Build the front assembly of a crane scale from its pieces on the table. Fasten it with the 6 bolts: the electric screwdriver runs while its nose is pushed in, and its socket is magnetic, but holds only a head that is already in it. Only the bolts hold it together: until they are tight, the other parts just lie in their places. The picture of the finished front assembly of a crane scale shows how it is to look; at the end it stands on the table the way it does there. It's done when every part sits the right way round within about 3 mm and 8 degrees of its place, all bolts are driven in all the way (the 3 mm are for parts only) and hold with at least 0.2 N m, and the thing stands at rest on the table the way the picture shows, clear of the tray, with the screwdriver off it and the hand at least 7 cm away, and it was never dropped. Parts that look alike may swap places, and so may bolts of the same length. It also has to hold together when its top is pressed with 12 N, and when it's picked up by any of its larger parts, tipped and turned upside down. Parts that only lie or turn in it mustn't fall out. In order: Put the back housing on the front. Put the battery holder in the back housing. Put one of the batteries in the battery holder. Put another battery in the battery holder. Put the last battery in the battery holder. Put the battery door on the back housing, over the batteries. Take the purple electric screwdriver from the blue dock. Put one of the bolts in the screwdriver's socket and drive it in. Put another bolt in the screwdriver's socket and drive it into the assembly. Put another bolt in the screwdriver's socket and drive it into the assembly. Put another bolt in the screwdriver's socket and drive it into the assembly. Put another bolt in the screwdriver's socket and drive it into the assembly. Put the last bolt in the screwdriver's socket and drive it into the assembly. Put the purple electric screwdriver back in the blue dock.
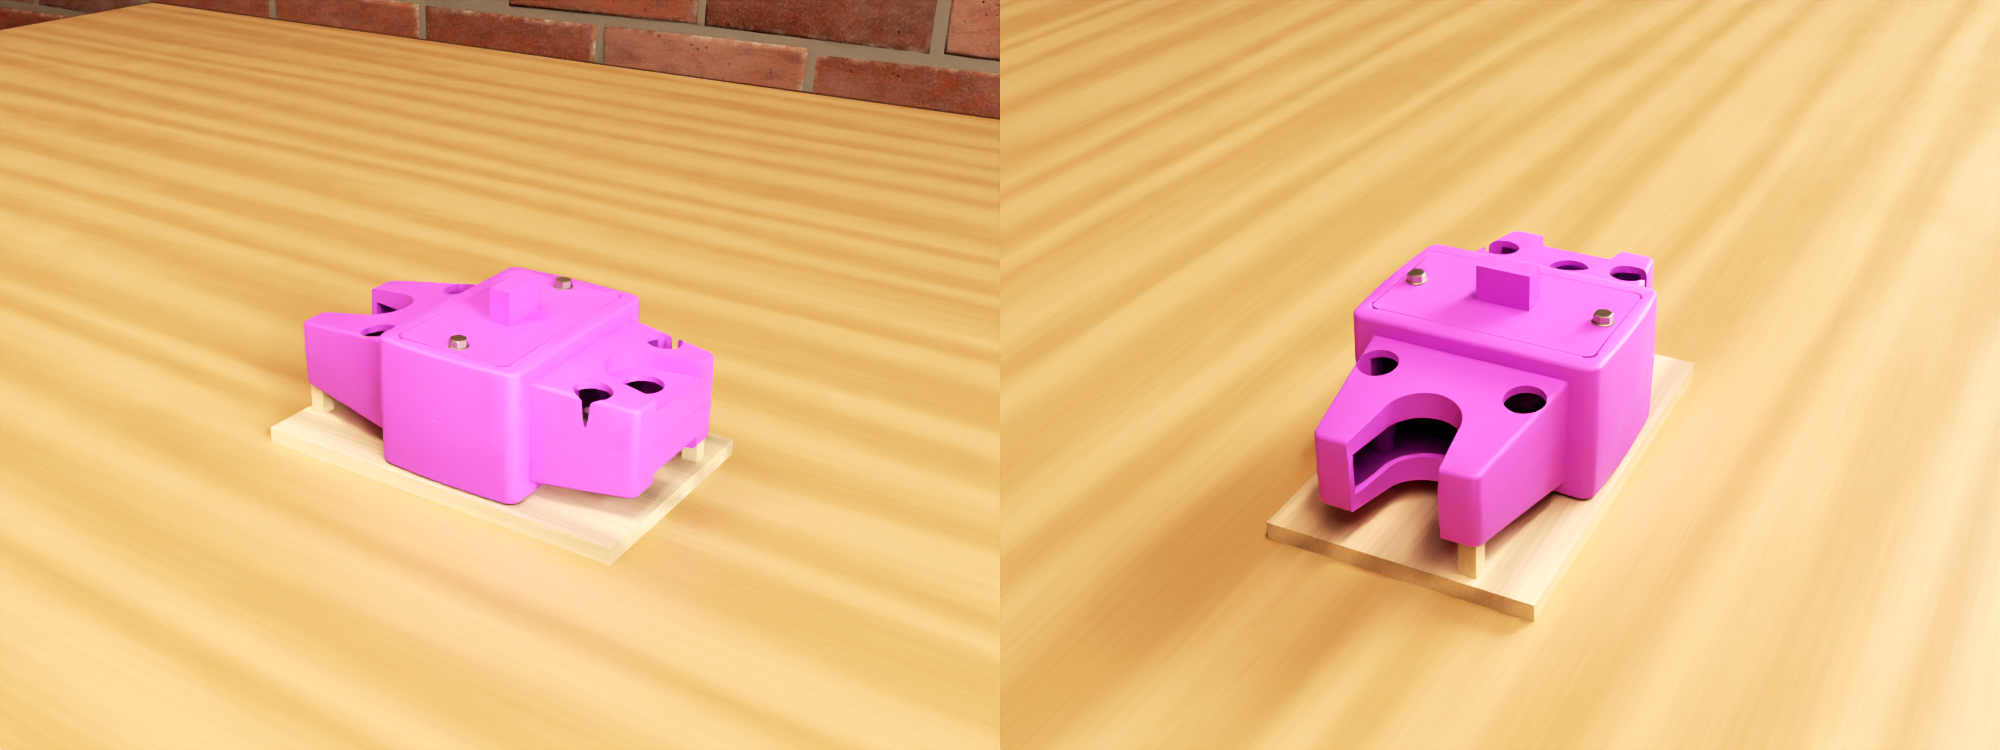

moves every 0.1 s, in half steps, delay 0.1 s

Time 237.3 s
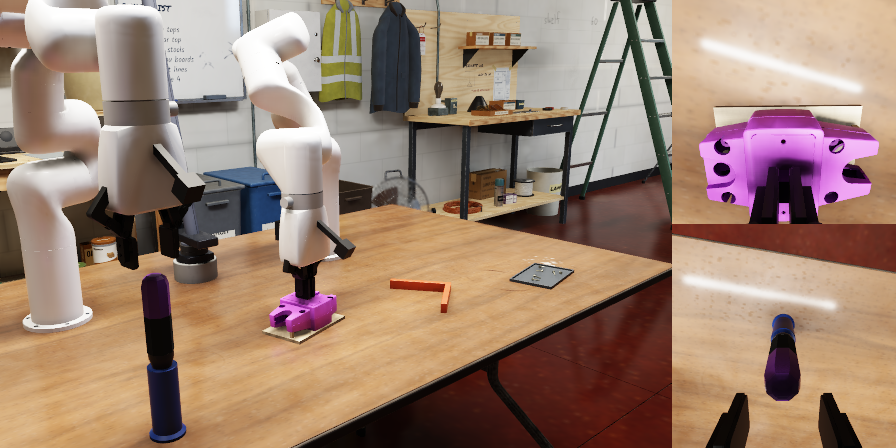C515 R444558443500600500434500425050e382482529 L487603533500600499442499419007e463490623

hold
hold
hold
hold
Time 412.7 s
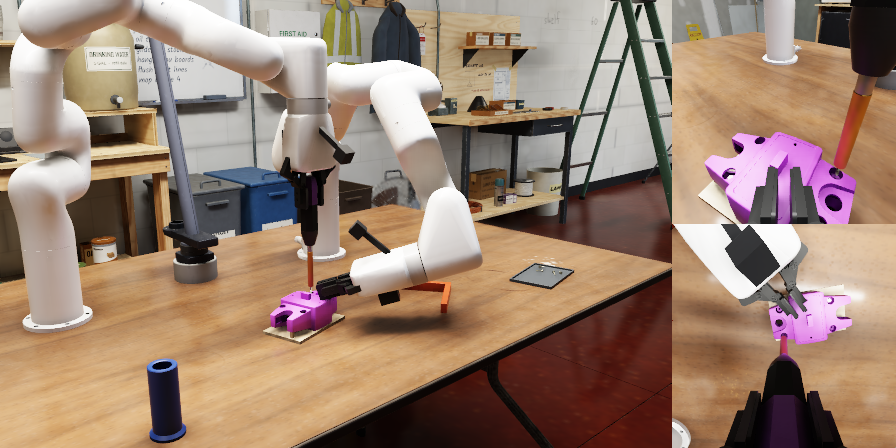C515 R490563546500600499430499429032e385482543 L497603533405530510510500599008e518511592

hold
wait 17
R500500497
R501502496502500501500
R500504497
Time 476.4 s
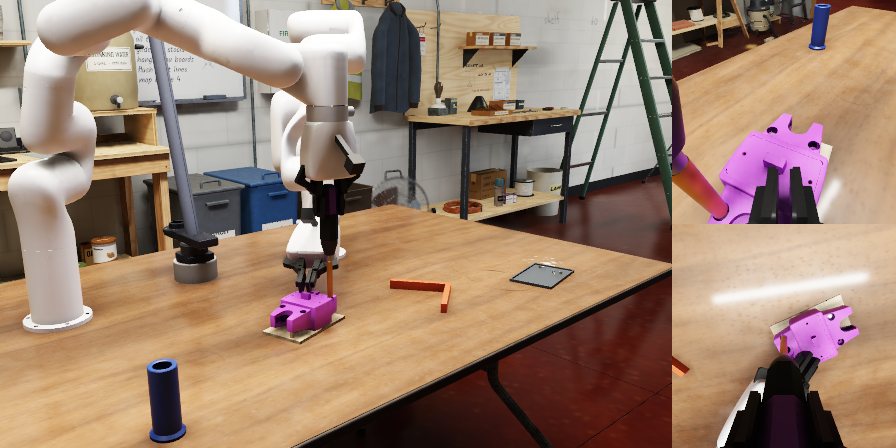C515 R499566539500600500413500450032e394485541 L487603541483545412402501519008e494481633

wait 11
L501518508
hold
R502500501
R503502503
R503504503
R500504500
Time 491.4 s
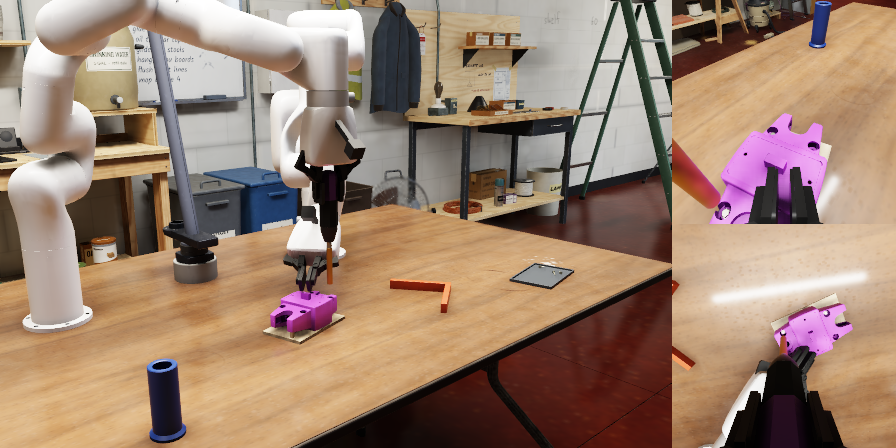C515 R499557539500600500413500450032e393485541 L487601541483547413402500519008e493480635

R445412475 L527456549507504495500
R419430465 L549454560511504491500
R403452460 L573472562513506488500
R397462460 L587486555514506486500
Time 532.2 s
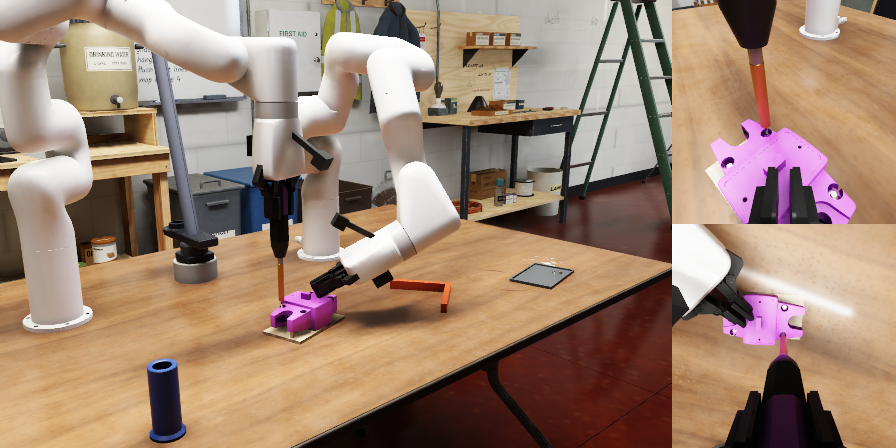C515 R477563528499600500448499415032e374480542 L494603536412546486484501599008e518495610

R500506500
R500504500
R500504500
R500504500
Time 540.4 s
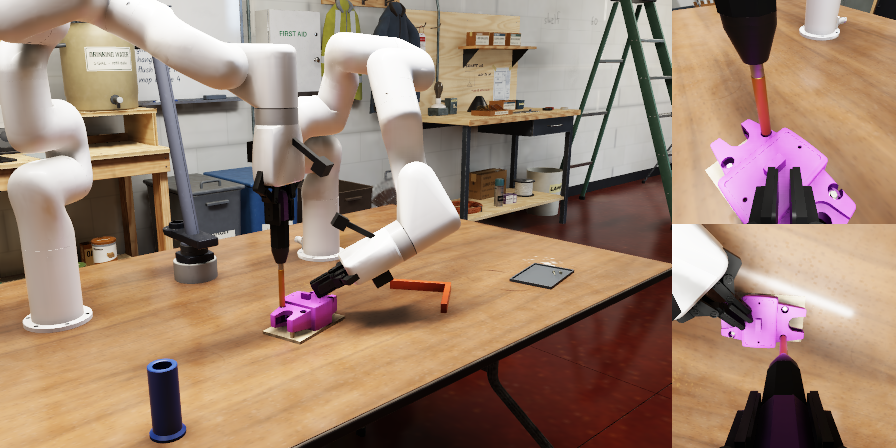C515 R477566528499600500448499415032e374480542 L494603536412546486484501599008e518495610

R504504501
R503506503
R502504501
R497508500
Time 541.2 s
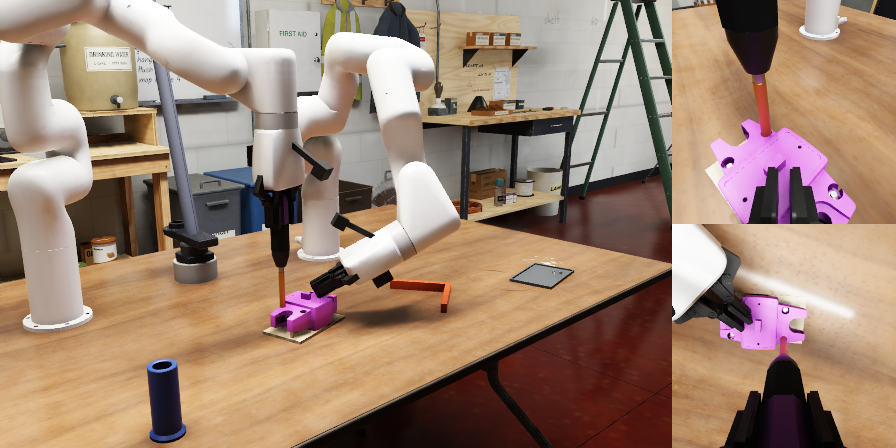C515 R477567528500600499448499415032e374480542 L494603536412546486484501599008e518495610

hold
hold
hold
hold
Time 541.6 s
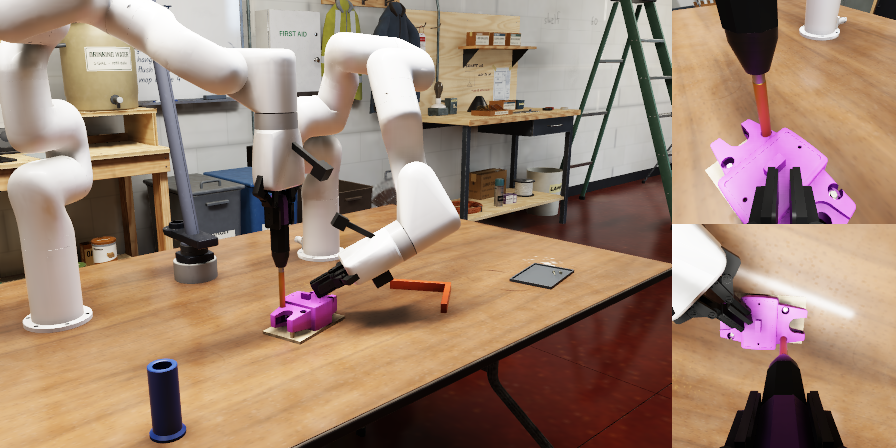C515 R477568528500600500448500415032e374480542 L494603536412546486484501599008e518495610

R496512502
hold
hold
R496512499
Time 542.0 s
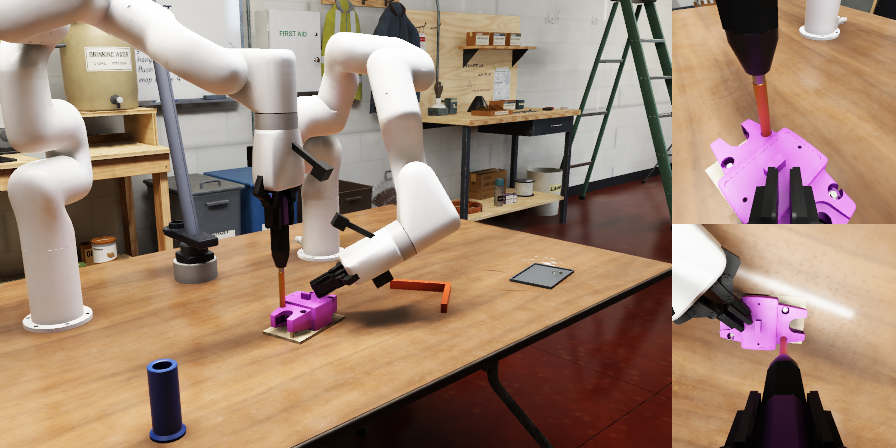C515 R477568528500600499448499415032e374480542 L494603536412546486484501599008e518495610

hold
hold
hold
hold
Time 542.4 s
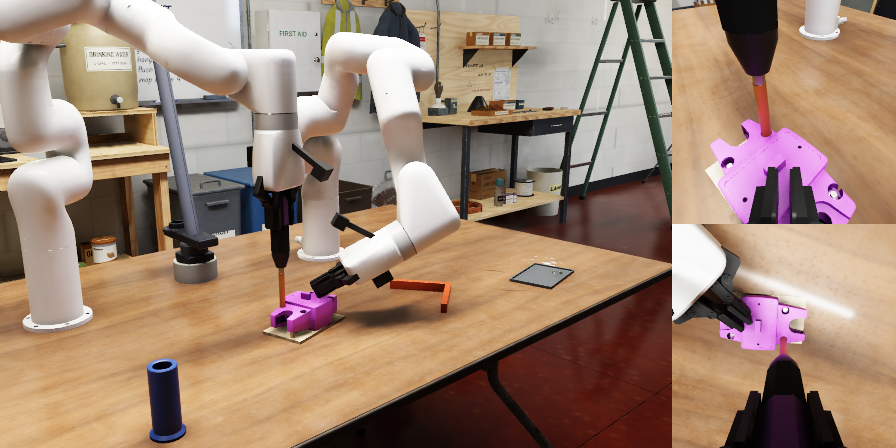C515 R477568528500600500448500414032e375480542 L494603536412546486484501599008e518495610

hold
R497512500
hold
hold
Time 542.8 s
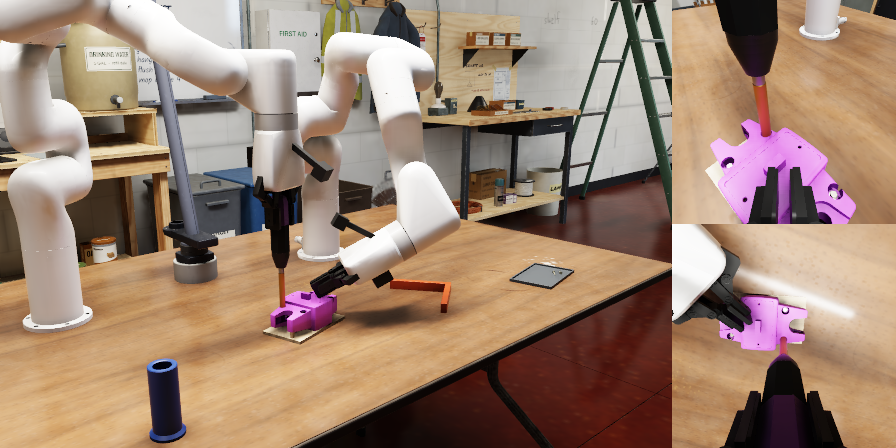C515 R477568528500600500448499415032e375480542 L494603536412546486484501599008e518495610

hold
hold
hold
hold
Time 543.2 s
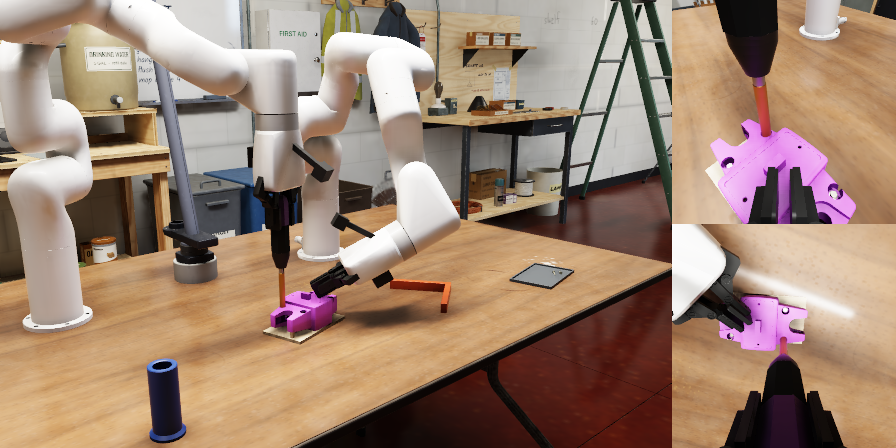C515 R477568528500600499448499415032e375480542 L494603536412546486484501599008e518495610

hold
hold
R494512500
hold
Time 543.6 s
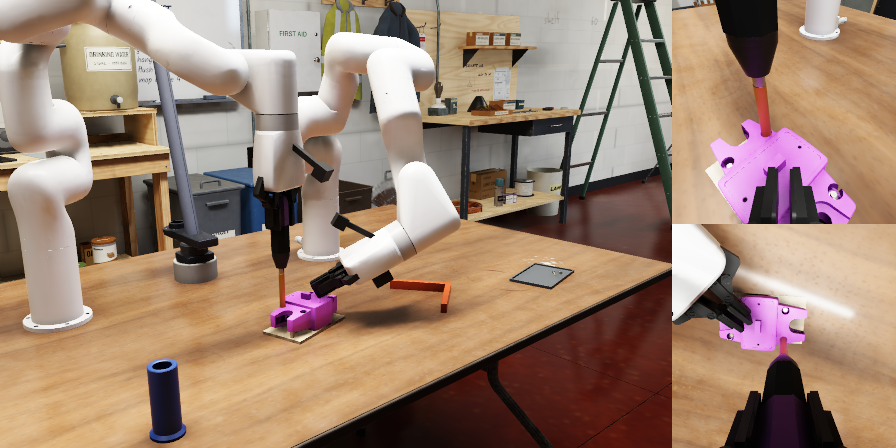C515 R477568528500600499448499415032e375480542 L494603536412546486484501599008e518495610

hold
hold
hold
hold
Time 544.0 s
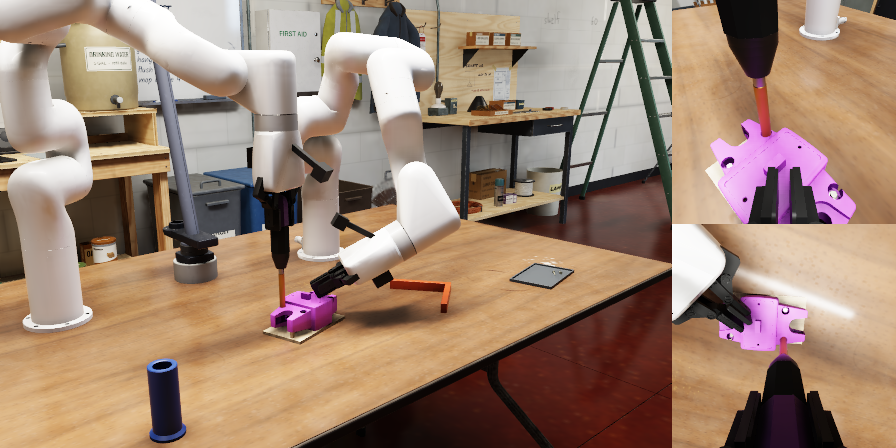C515 R477568528500600499448499415032e375480542 L494603536412546486484501599008e518495610

R496512499
hold
hold
hold
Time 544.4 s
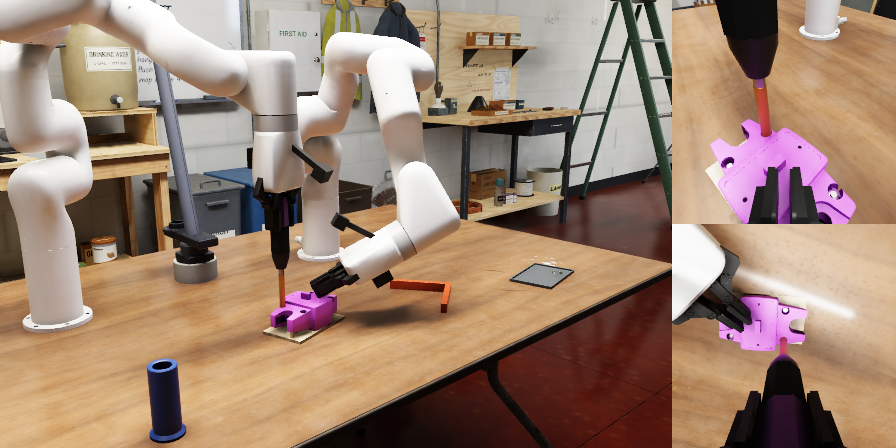C515 R477568528500600500448500414032e375480542 L494603536412546486484501599008e518495610

hold
hold
R496512499
hold
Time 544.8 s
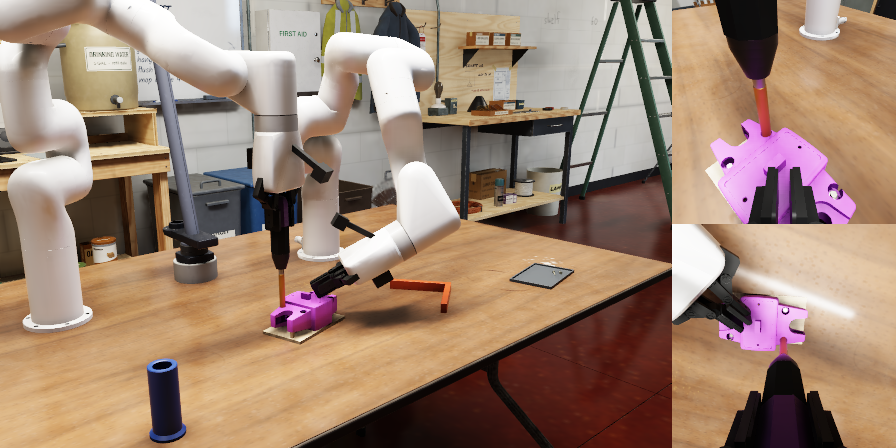C515 R477568528500600500448500414032e375480542 L494603536412546486484501599008e518495610

hold
hold
R494512500
hold
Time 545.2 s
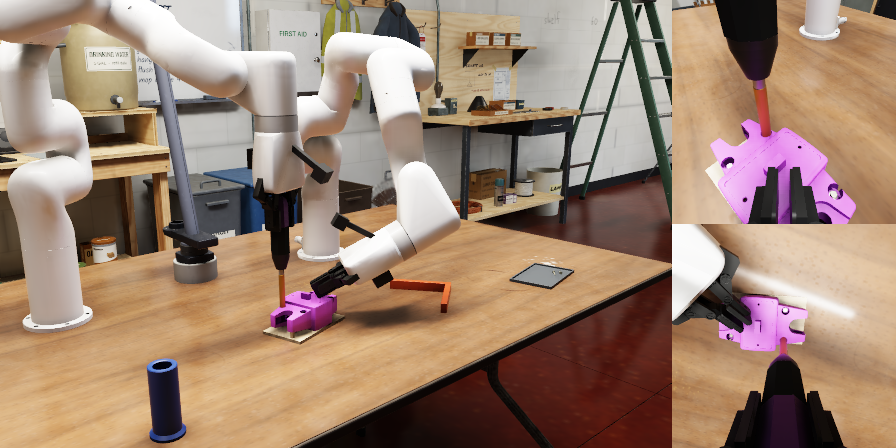C515 R477569528500600500448500414032e375480542 L494603536412546486484501599008e518495610

R497512500
hold
hold
hold
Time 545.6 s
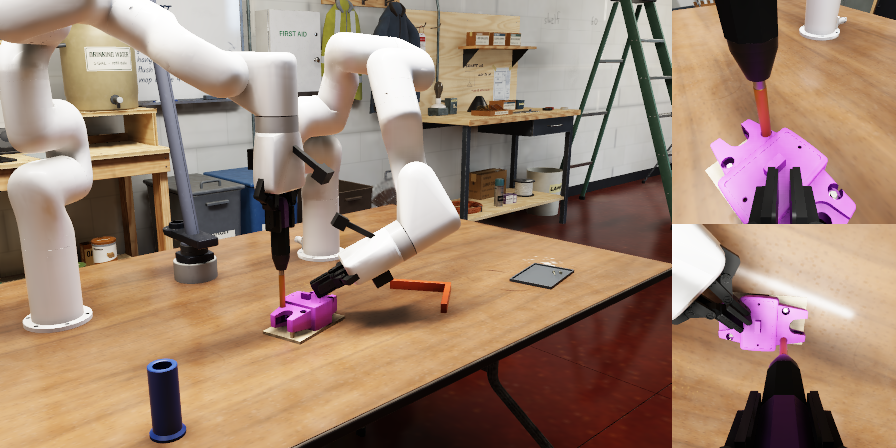C515 R477569528500600500448499414032e375480542 L494603536412546486484501599008e518495610

hold
R497504500
R500498500
R500498500
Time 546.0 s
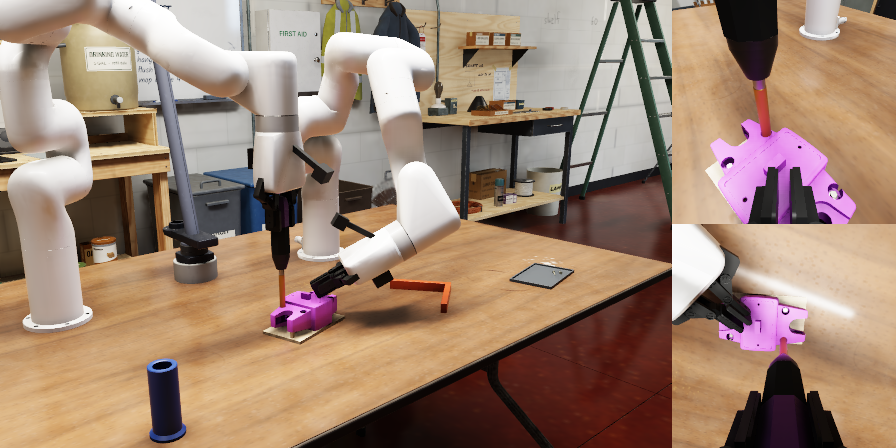C515 R477568528500600500448499414032e375480542 L494603536412546486484501599008e518495610

hold
hold
hold
hold
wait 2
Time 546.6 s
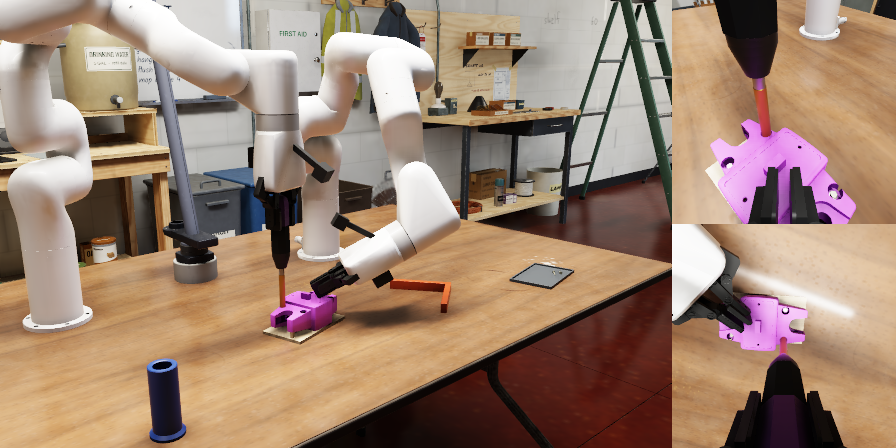C515 R477568528499600500448499415032e375480542 L494603536412546486484501599008e518495610

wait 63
R500500500
hold
R502494501
R500486500
R500476500 L498514506
R503464500 L499510504
R503454500 L497502503
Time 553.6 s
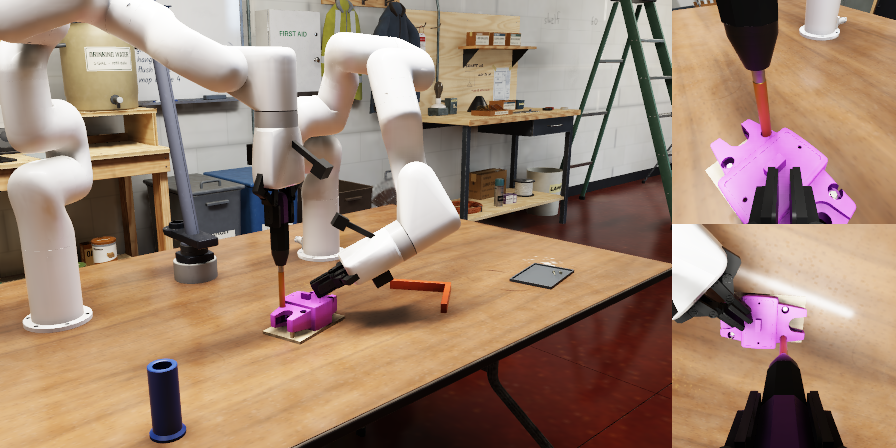C515 R477566528499600499448499415032e374480542 L494603536412546486484501599008e518495610

R501444498 L499492502
R495422496500502500500 L509478502504500498500
R484404494500506500500 L529460503507498498500
R465398494500510500500 L558454512520488496500
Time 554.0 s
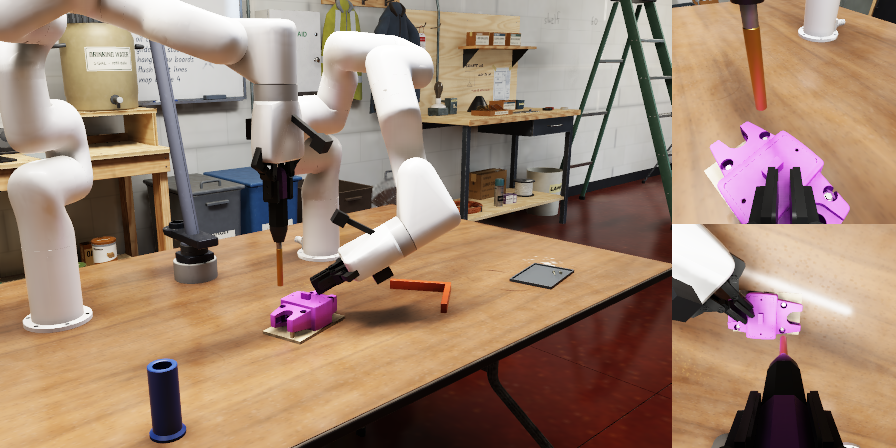C515 R476553528499600500447499415032e373480543 L495600536413547487484499599008e518494611

R451404495498510499500 L582456527539478494492
R447422497500510500500e449500501 L598468539556468493500
R456442499500506500500 L609482548566460490500
R472468499 L605498552569454490500
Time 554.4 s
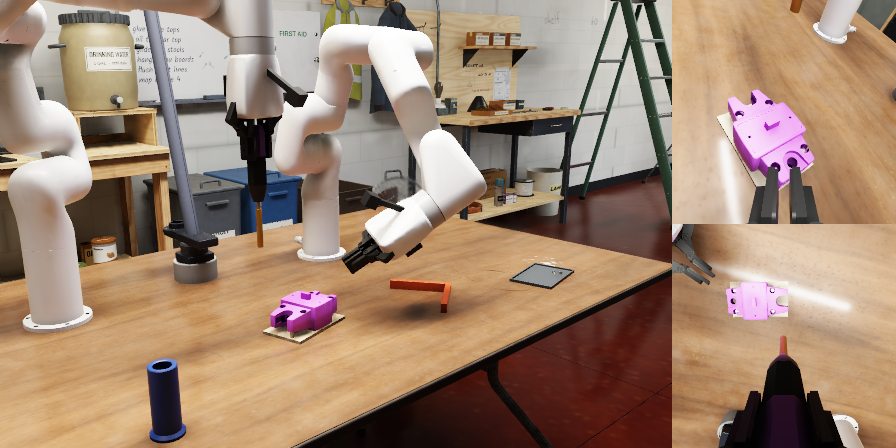C515 R467536527500600499442499419032e363479544 L512592542418555486466472590005e516490617

R487484500 L605500552570448489500
L599502550570446489500
L592506546568442487500
R500498500 L590508545564440486500
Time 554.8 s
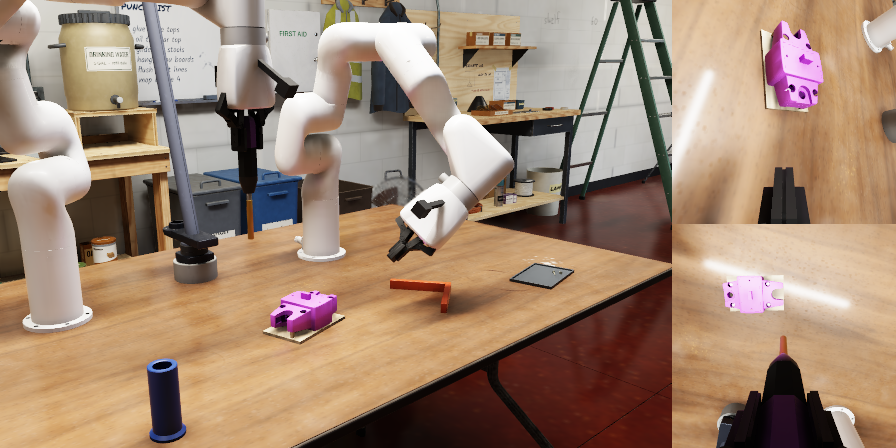C515 R464533527499600499441499419032e360479544 L533592553428568488435440547000e516488621

L590508545563438485500
L593506545560434485500
L590506540557432485500
L590508540554428483500
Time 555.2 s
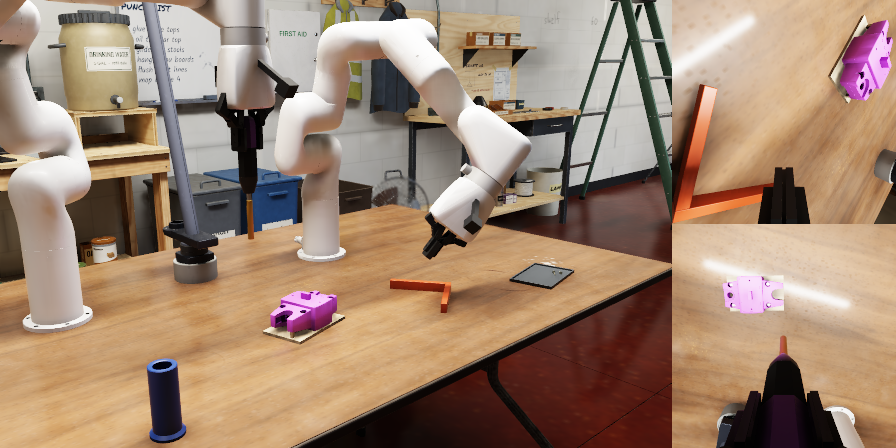C515 R464533527499600499441499419032e360479544 L552594562441580490421440486000e517488623

L584508537551426483500
L585506538548424483500e499502492
L588506541544424482500
L589506544541422482500
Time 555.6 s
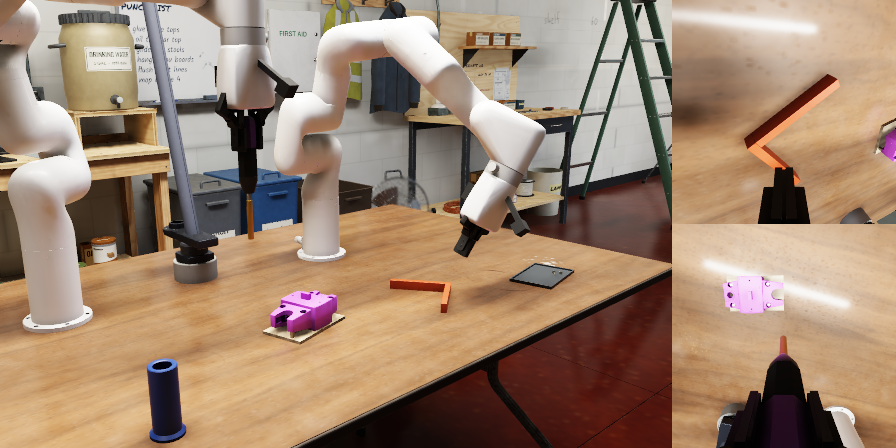C515 R464533527499600499441499419032e360479544 L570595570455589493439464429000e517488622

L593504545537420481500
L592506544534418482500
L595510546531416479500
L599510547528414479500
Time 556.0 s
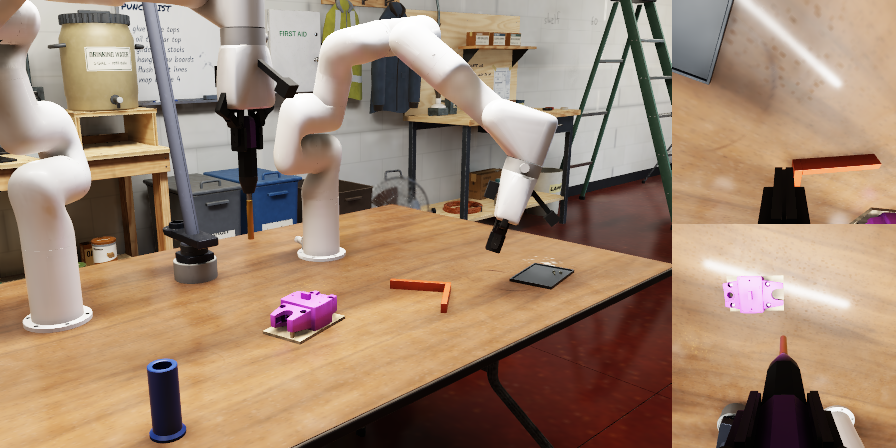C515 R464533527499600499441499419032e360479544 L589596579471596495487491401000e519490620

L605508550524414478500
L605512552518416479500
L604516554515420479500
L596528550511428481500
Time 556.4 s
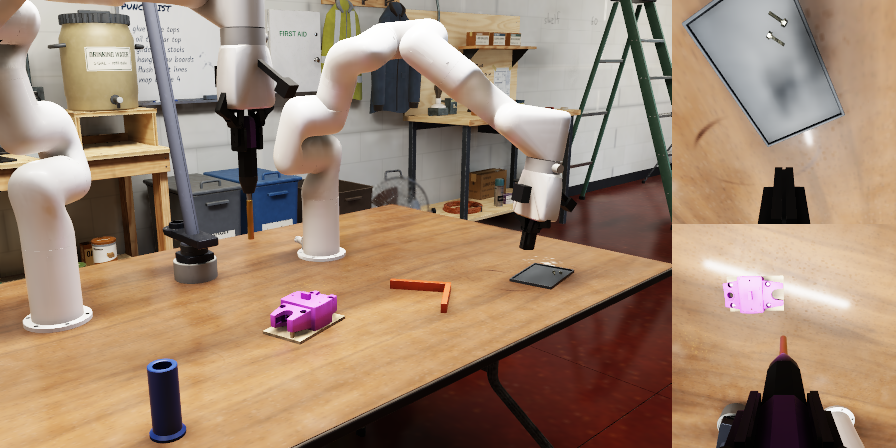C515 R464533527499600499441499419032e360479544 L610598589488599498545504411000e523493616

L592542544507436482500
L565550532504452485500e532542469
L532550514502472491500
L507540501500488494500
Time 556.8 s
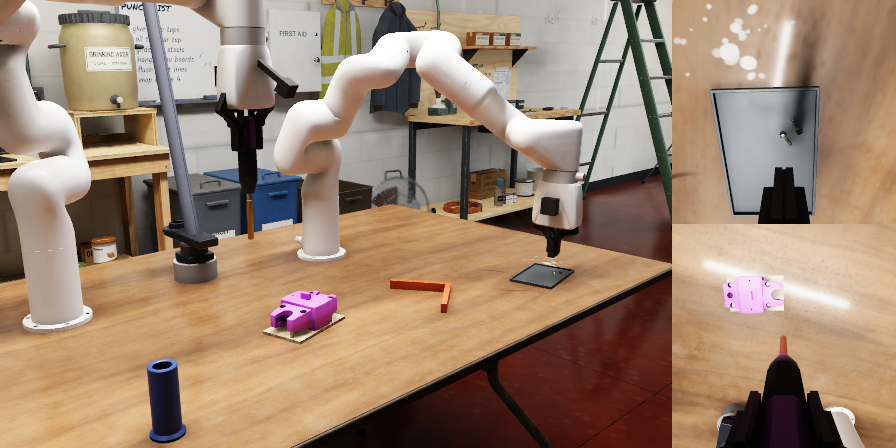C515 R464533527499600499441499419032e360479544 L627606597499600501578501437000e531501611

L500520500500496497500
L500504500
hold
hold
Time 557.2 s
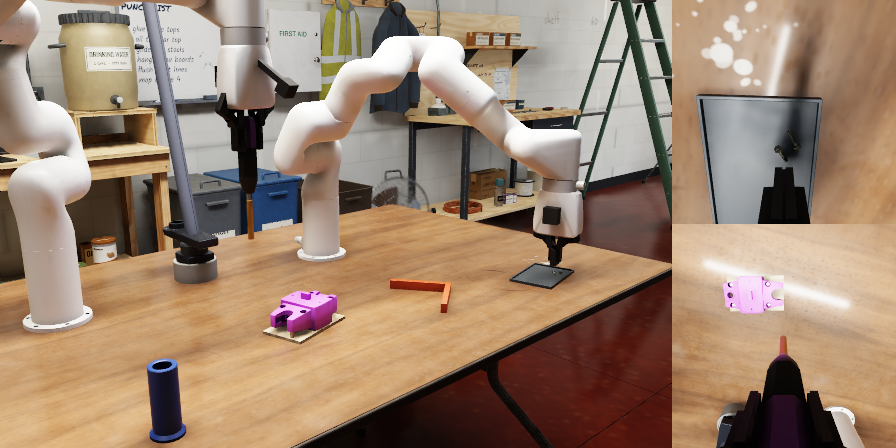C515 R464533527499600499441499419032e360479544 L627610597500600501580500440000e532504609

hold
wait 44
L505502504500502500500
L509504511
L513508516500502500500
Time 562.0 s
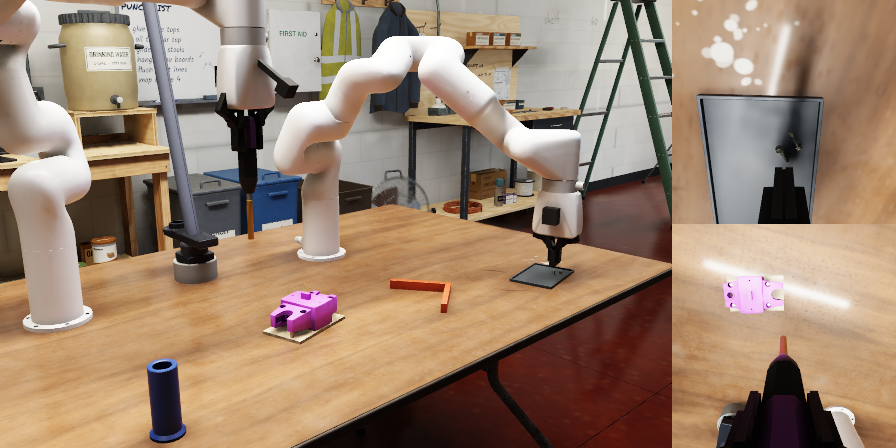C515 R464533527499600499441499419032e360479544 L627611597500600500579500439000e532504609

L513512516500504500500
L511516512
L505518510
L502518501
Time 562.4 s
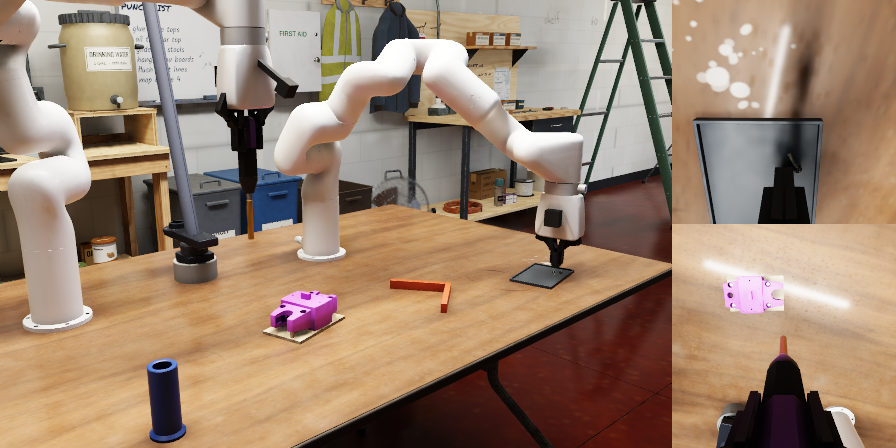C515 R464533527499600499441499419032e360479544 L629613601500600501578501437000e534506609

L500516503
L496510502
L487506500
L480506499
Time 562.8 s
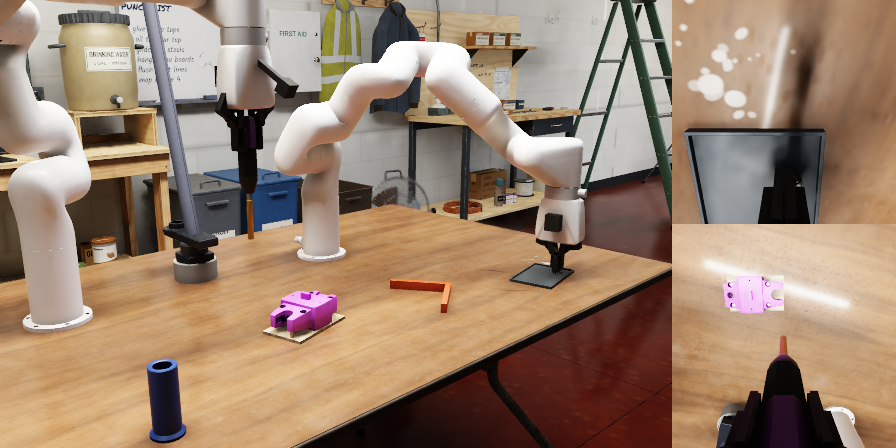C515 R464533527499600499441499419032e360479544 L630615601500600501578500437000e535507609

L477506499
L477506499
L479506497
L483506499
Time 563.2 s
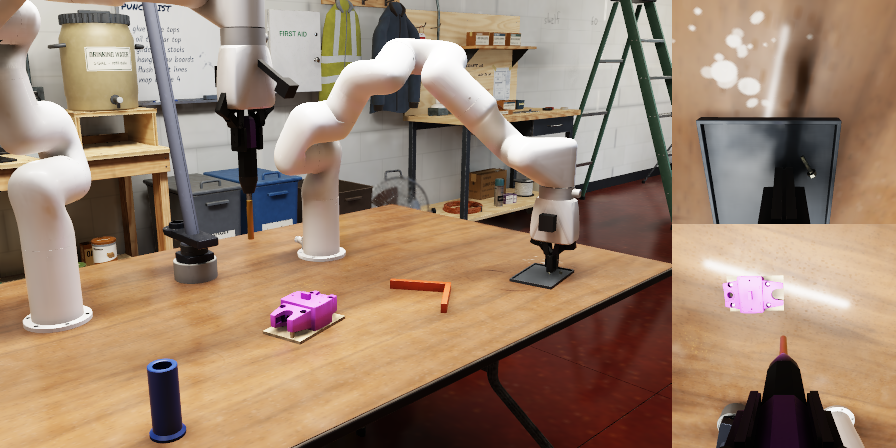C515 R464533527499600499441499419032e360479544 L626615601500600500578500437000e533505609

hold
L496502499
L498496499
L500486497500490500500
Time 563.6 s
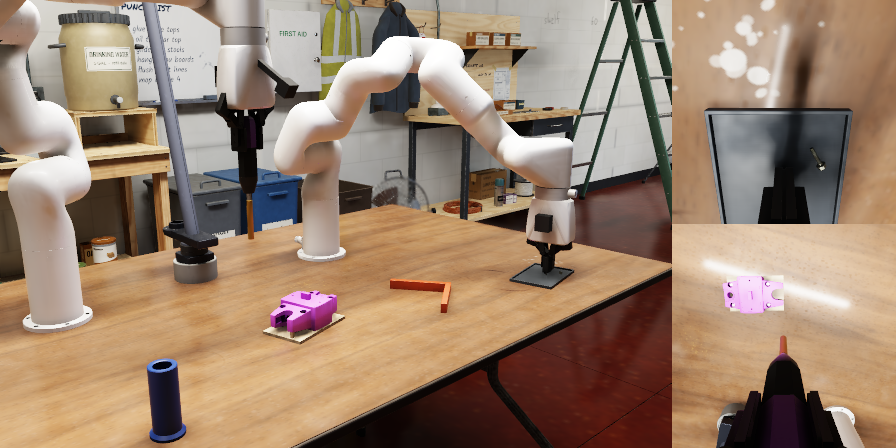C515 R464533527499600499441499419032e360479544 L624615601500600501578500437000e532504609

L501474496500472500500
L505470488500452500500
L506478481500440500514
L504494477500442500509
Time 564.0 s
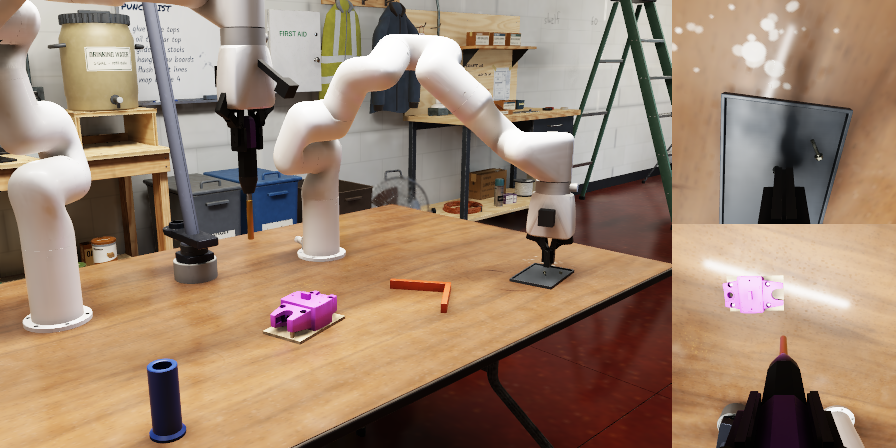C515 R464533527499600499441499419032e360479544 L625611600500600501588500453000e530503609

L503510484500456500500
L501516493500472500500
L500510497
hold
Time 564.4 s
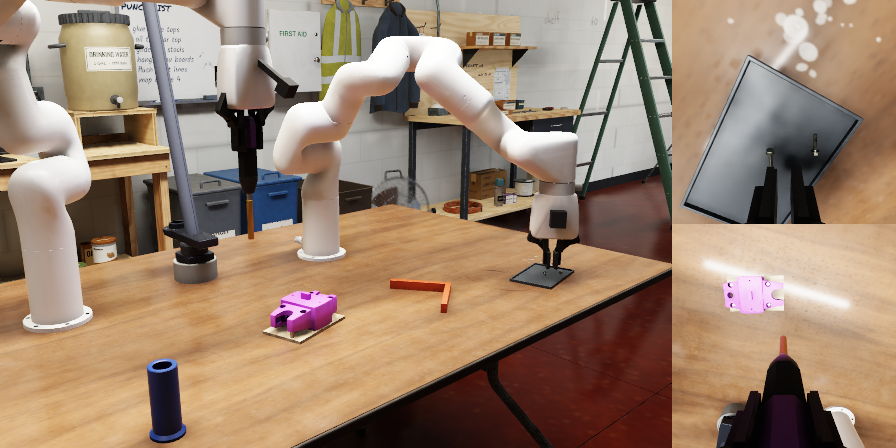C515 R464533527499600499441499419032e360479544 L625612596500600501599500484008e530505605

hold
hold
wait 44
L492506501
L485512503
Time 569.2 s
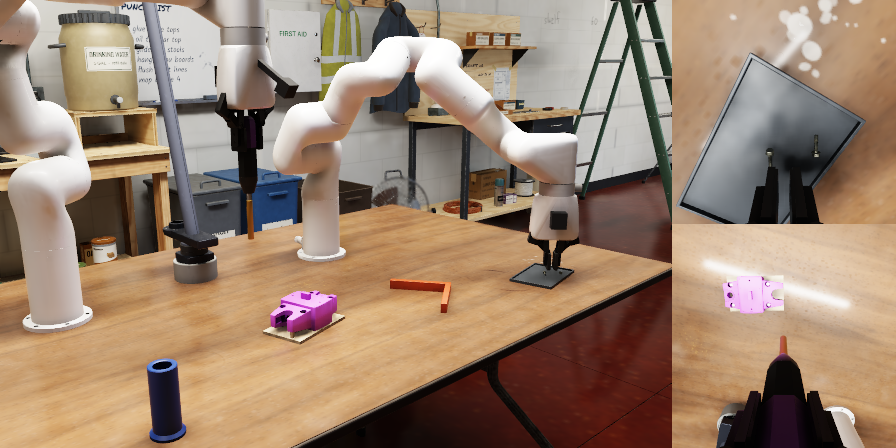C515 R464533527499600499441499419032e360479544 L625612596500600501599500484008e530505605

L483518501
L493518499
L496518499
L497516500
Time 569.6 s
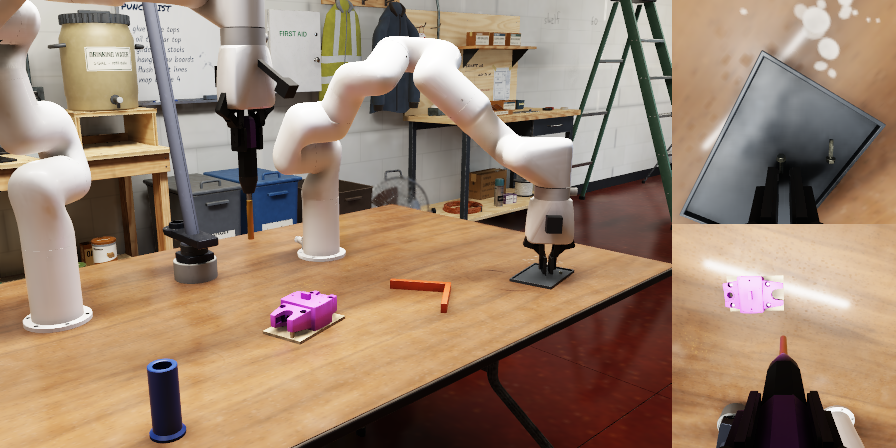C515 R464533527499600499441499419032e360479544 L623615596500600500599500484008e529505605

hold
L501504498500500500495
L500498500
hold
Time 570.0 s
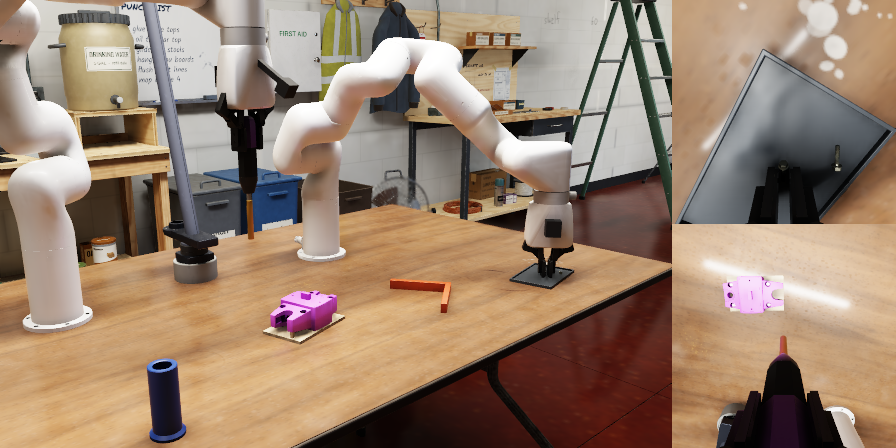C515 R464533527499600499441499419032e360479544 L622617596500600500599500484008e529506605

hold
L501506498500500500494
hold
hold
